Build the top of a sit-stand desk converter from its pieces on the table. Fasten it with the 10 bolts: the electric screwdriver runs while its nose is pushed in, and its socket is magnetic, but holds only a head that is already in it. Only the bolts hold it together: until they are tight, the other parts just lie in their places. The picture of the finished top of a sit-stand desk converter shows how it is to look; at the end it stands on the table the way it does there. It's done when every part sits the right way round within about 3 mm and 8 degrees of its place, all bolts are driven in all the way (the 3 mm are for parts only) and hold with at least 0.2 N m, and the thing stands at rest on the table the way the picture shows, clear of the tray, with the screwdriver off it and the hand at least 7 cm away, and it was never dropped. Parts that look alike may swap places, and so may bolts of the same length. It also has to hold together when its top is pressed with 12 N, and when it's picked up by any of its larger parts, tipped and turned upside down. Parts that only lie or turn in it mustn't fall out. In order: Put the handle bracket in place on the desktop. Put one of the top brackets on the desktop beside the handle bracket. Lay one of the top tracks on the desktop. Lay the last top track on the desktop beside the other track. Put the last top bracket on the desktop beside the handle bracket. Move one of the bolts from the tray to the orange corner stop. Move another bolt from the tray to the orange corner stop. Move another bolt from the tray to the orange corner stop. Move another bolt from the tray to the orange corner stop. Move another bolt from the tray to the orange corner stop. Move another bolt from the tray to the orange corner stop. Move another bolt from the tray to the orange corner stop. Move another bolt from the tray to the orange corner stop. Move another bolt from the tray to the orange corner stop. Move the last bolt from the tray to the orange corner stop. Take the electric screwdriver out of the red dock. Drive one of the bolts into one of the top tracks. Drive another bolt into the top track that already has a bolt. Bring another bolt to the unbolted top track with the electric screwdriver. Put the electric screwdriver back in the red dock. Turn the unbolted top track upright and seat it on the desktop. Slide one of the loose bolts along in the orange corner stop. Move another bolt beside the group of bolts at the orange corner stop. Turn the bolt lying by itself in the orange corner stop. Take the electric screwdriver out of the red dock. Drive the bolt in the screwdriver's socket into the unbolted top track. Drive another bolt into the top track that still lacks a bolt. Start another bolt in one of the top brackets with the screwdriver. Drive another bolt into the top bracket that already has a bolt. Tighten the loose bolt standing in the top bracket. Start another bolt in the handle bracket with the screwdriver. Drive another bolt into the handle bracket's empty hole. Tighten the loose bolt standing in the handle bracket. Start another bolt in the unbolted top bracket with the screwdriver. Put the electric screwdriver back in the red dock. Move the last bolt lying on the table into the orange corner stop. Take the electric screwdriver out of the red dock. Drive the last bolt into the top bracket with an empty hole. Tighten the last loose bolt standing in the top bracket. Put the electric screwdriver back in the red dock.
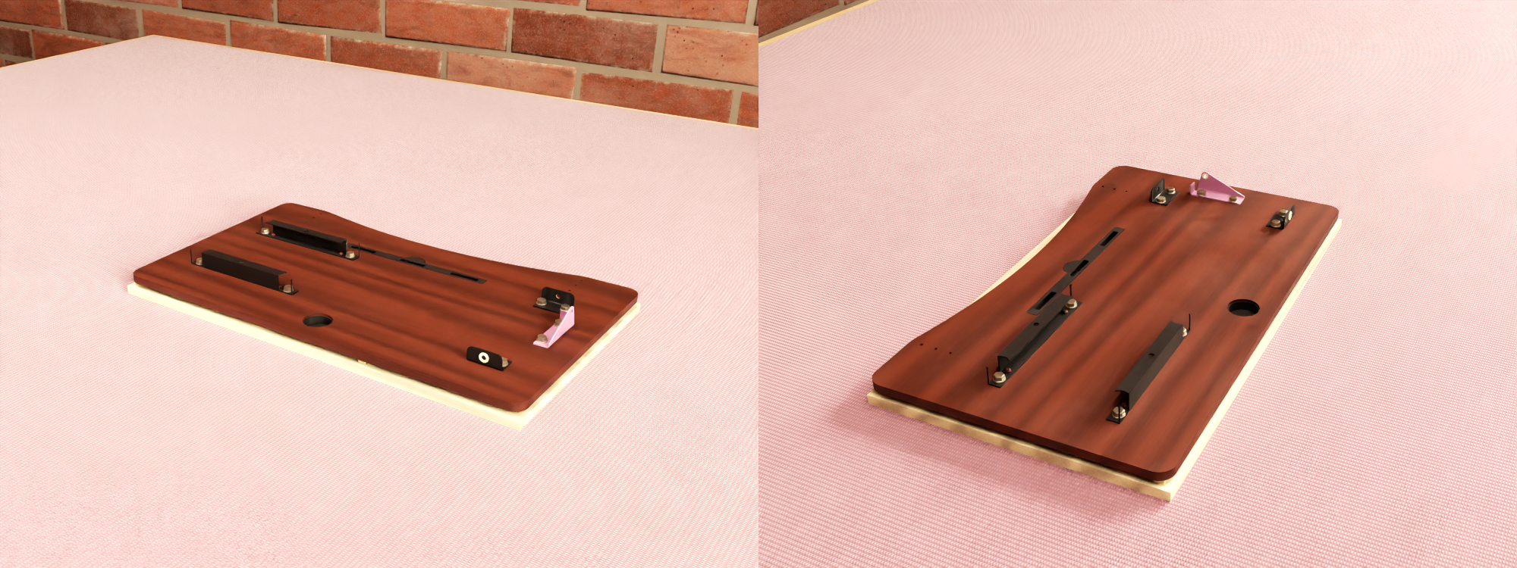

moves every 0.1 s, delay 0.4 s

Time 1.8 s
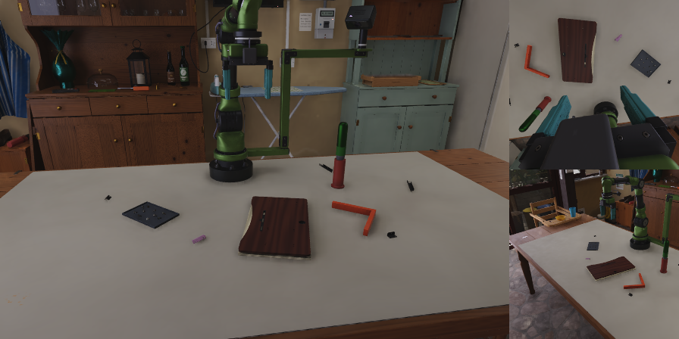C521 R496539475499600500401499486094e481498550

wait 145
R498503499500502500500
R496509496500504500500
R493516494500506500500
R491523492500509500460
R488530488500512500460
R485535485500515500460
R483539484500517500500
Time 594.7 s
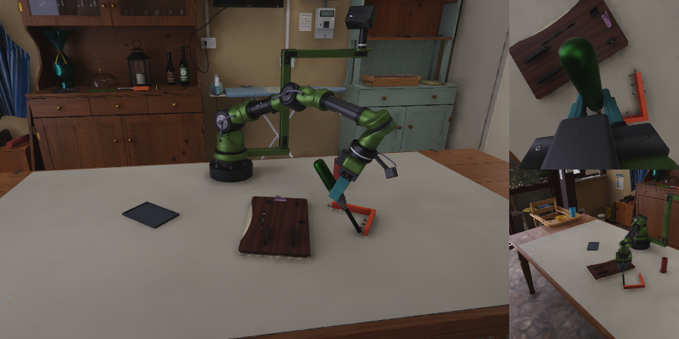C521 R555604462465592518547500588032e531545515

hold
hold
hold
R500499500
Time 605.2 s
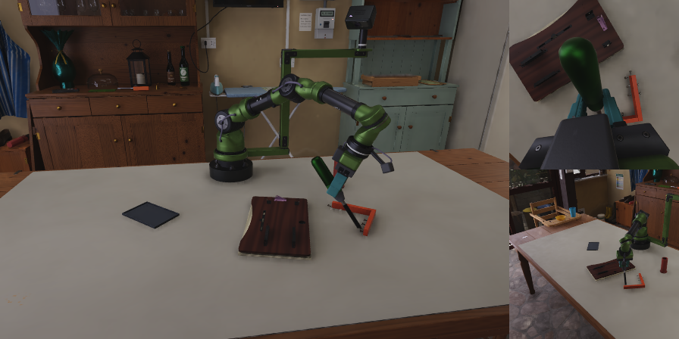C521 R554603465469593519548498588032e531538519

R492510506497505487500
R494507504498504490500
R496505503499502493500
R497503502499501496500
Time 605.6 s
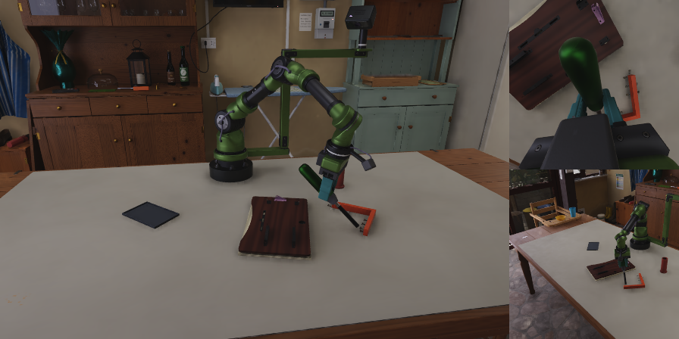C521 R549607468491598517552490585032e524525525

hold
hold
hold
hold
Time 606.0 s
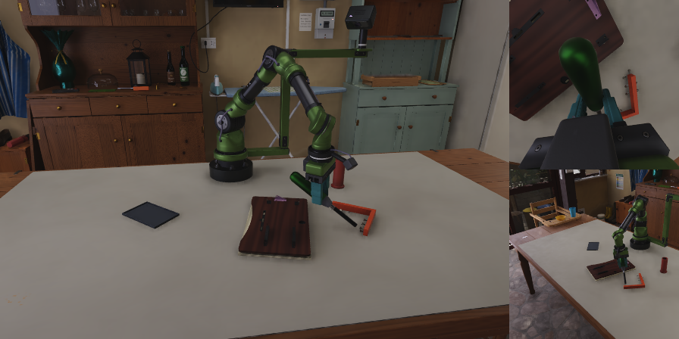C521 R547611470508599513555485582032e518519527

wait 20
R501501499
R502504497
R502505496
R502504498
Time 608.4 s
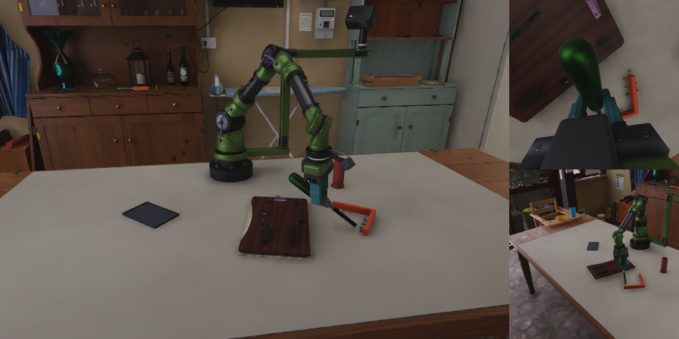C521 R546611470509599512555485582032e517518527

R502504499
R502503499
hold
hold
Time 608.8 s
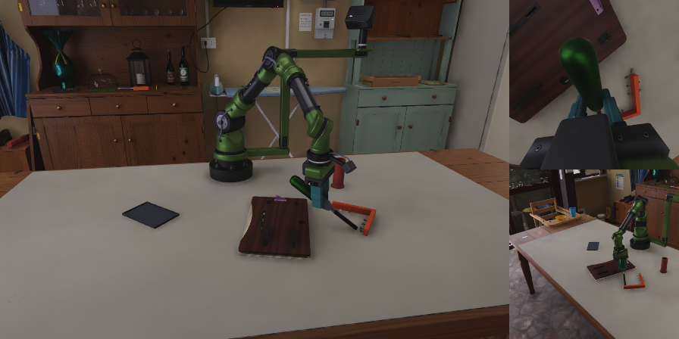C521 R547613469509599512555485582032e518519526

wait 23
R500499500499499501500
R500498500496497502500
R499498499492495504500
R498499498490493506500
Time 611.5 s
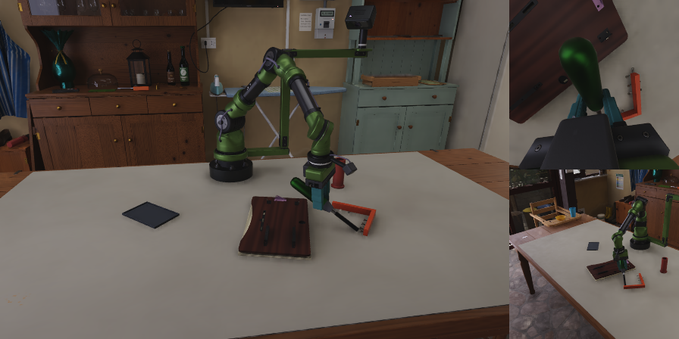C521 R548614469510599512555484582032e519520526

R498499498489491506500
R499499498489491506500
R499499498490493505500
R499499499492495504500
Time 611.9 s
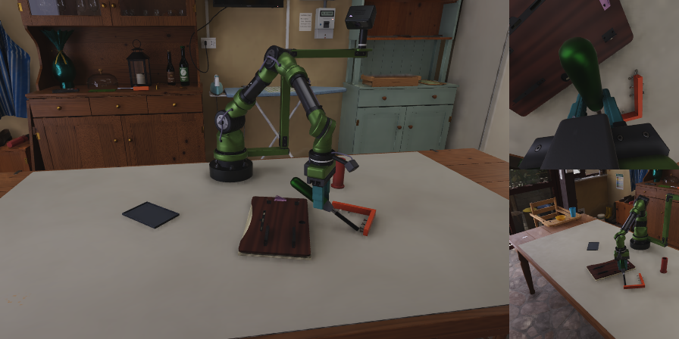C521 R547614468505600504550494586032e519519528

R500500499496497502500
R501501499
R501501500
hold
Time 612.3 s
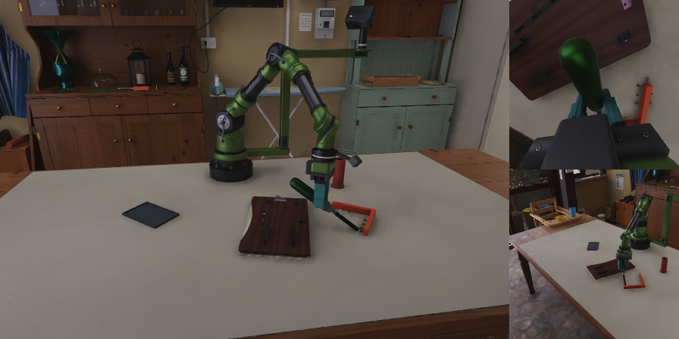C521 R547614467497599489539511591032e522517534

R501500501500500501500
hold
hold
hold
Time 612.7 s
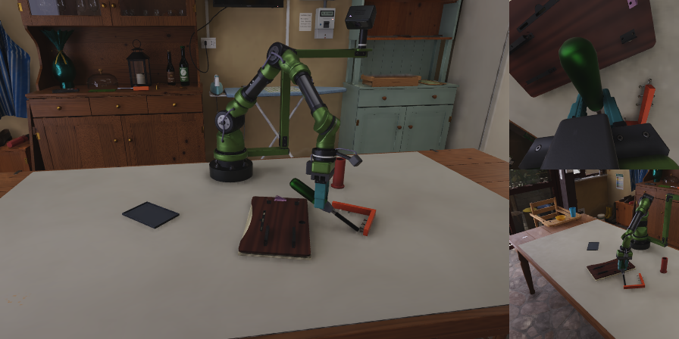C521 R547614467497599486538514592032e522517536

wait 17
R500500500500499501500
R500499500499498502500
R499498500496496503500
R498498499492495504500
R498498499489493505500
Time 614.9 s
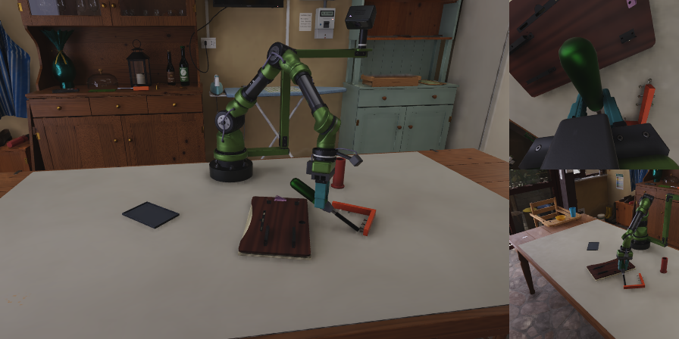C521 R547614467496599486538515591032e522517536

R499498498488492506500
R499499498489493506500
R499499499491494505500
R500499500493495504500
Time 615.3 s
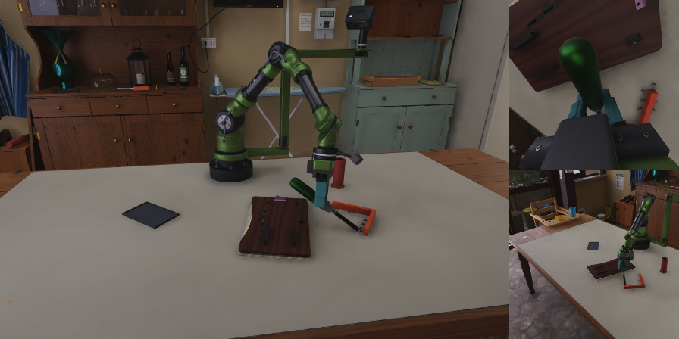C521 R547614467493597477531524592032e523516539

R501500500
R501501499
hold
hold
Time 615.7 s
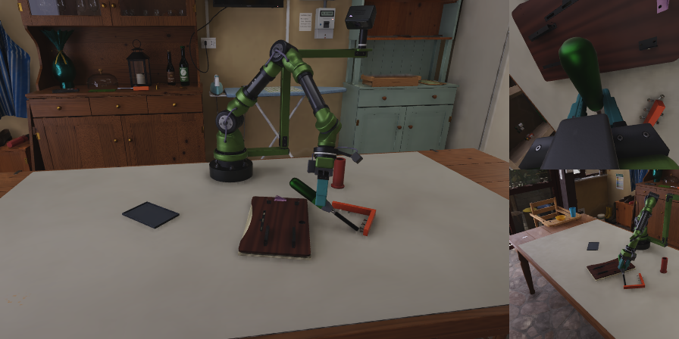C521 R547614467489592461518540590032e525515545

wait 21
R501500500
R502500499
R502500499
R502500499
R503500499
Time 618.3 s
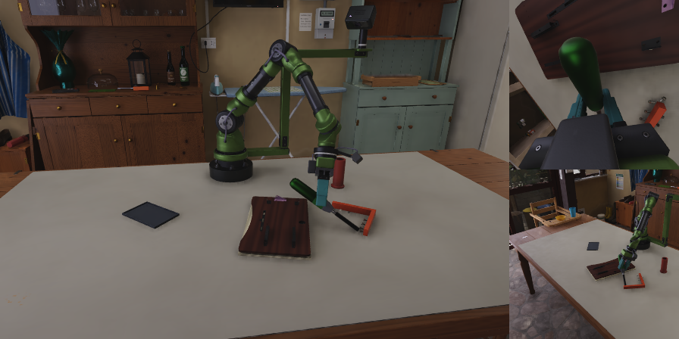C521 R547614466489591459517542589032e525515545

R502500499
R501499500
R501499500
R501498499
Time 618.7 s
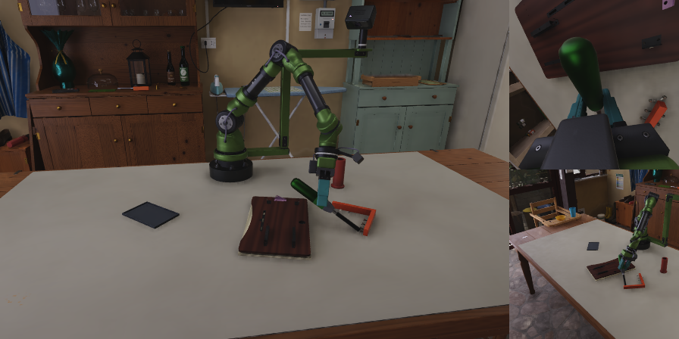C521 R548614466488591460517542589032e525515544

hold
hold
R501498500
hold
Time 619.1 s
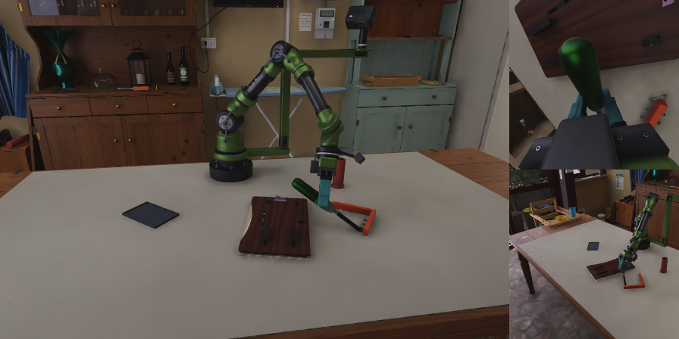C521 R548614466488591460517542589032e525516544

R500498499
hold
R499500500
R498501502
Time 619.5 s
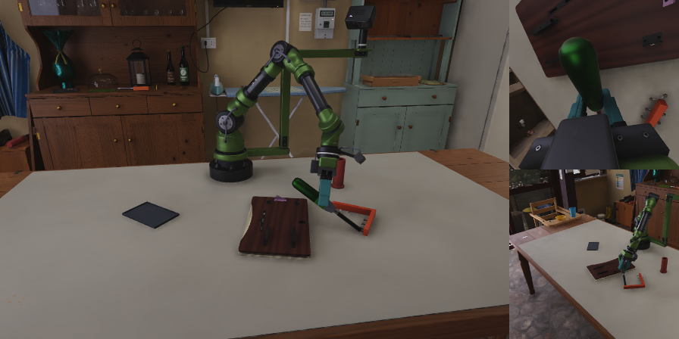C521 R548613466488591460517542589032e525516544

R496500503
R496499502
R496499502
hold
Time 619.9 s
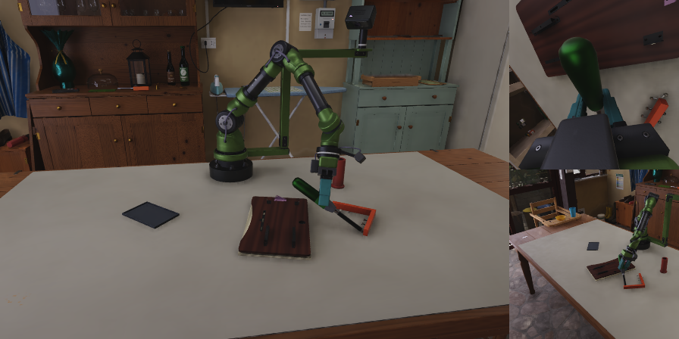C521 R548613465488591460517542589032e525516544

hold
hold
hold
Re497499498
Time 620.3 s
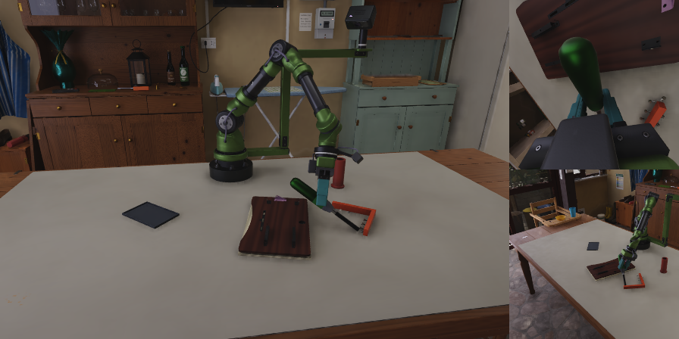C521 R547614466488591460517542589032e525515545

hold
hold
hold
hold
hold
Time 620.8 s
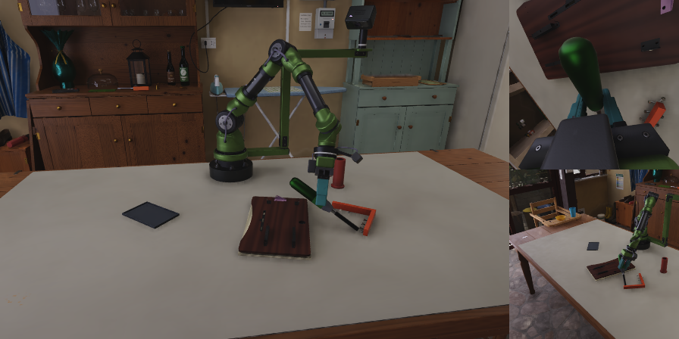C521 R547614466488591460517542589032e524515544

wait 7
R499499498503500499500
R499499496507500497500
R498499495510501495500
R498500495511501495500
R499500496508501497500
R501501498504500499500
hold
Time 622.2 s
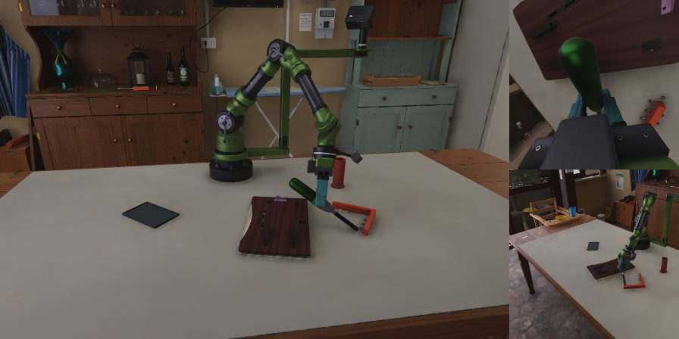C521 R546614466490593464518537591032e522514541

R501501500500500500500
hold
hold
hold
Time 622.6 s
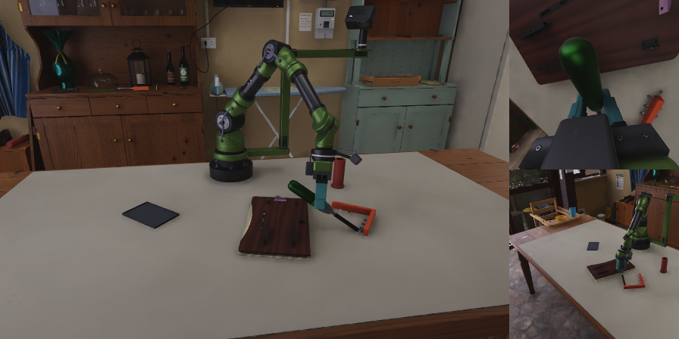C521 R546614464495597476521525595032e518515535

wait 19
R501500500
R502500499
R503500499
R503500499
R503500499
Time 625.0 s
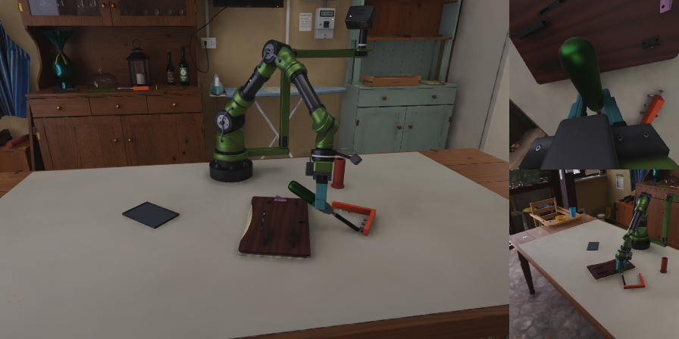C521 R546614464495597475521525595032e518515535

R503500499
hold
R502499500
R501498500
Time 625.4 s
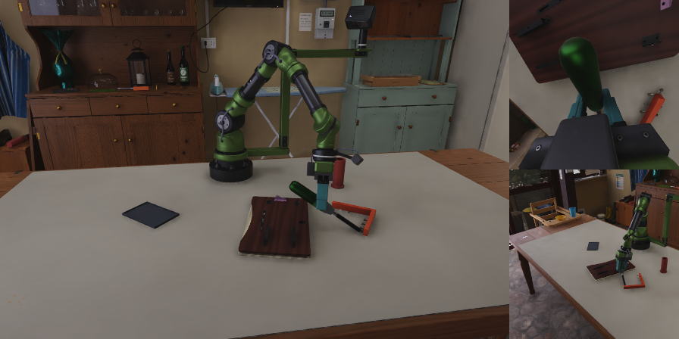C521 R547614464495597476521525595032e519515534

R500498499
R500498499
R500498500
R500498500
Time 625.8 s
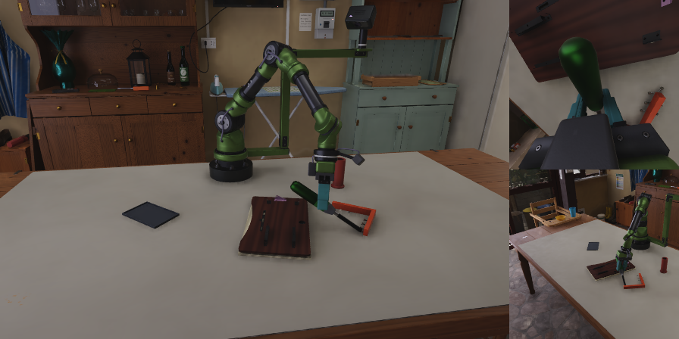C521 R548614463495597476521525595032e519515534

hold
hold
hold
R498500501
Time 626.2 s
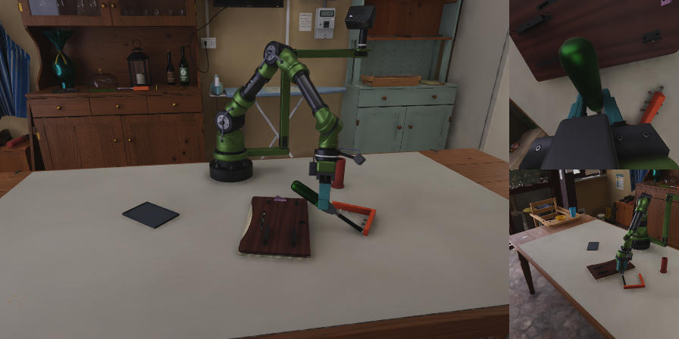C521 R548614463495597476521525595032e520516534

R496500502
R495499502
R496499501
R497499500
hold
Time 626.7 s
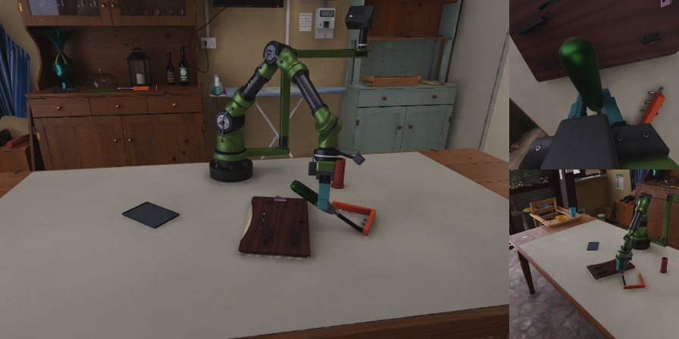C521 R547614463495597476521525595032e519515534

hold
hold
Re509504507
hold
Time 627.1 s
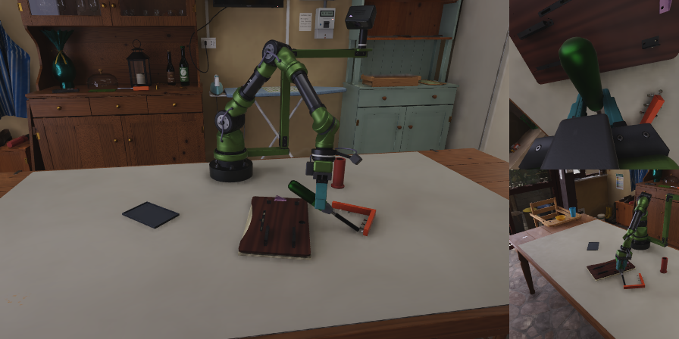C521 R546614464495597476521525595032e518515535

hold
hold
hold
hold
hold
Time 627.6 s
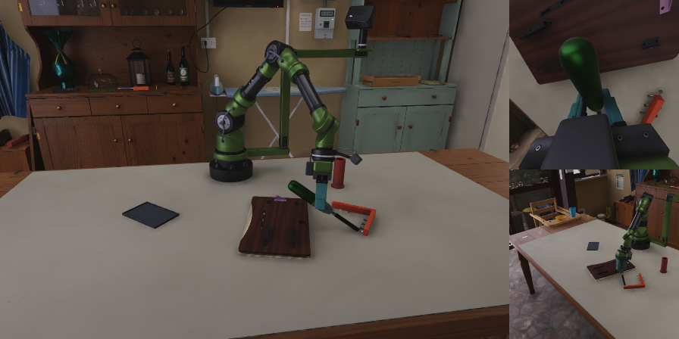C521 R546614464495597476521525595032e521515536

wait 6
R500499500501501500500
R500499500504502499500
R500499501508504497500
R500499500511506496500
R501500500513507496500
R501500500514507496500
R501499501514507495500
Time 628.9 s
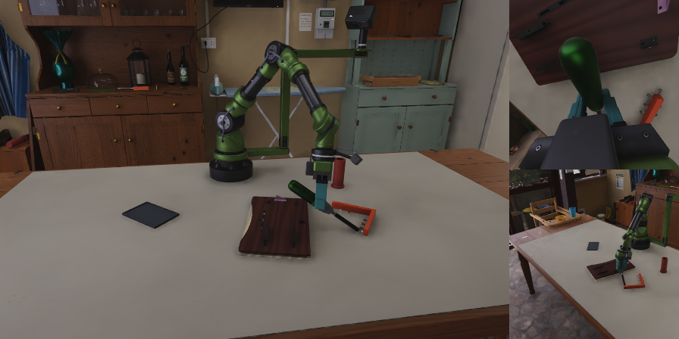C521 R546614464495598478522522595032e520516535

R500499500513508495500
R500499500513508495500
R501499500512506496500
R501499500510505497500
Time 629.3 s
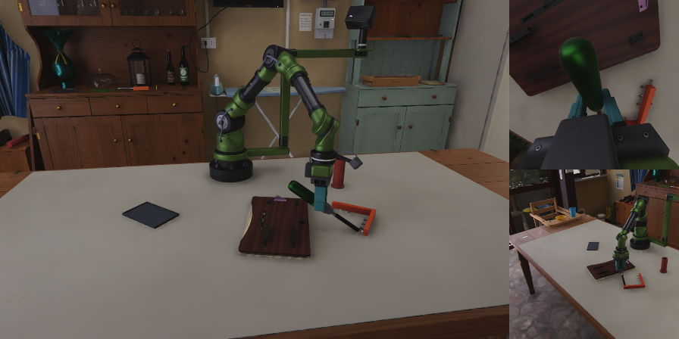C521 R546614464501600497533502594032e519519528

R501501500506503498500
R501502500503501499500
hold
R501501500
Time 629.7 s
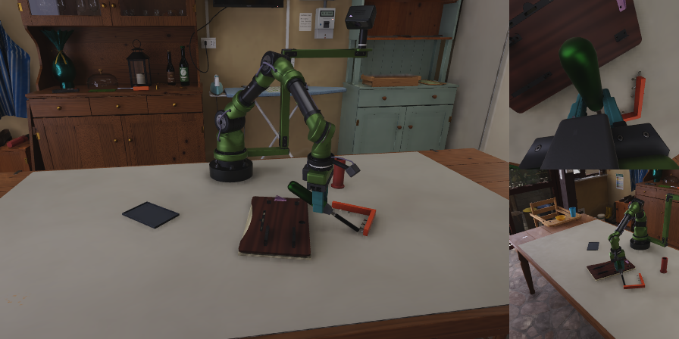C521 R546614464509598516542481589032e516523520

hold
hold
hold
hold
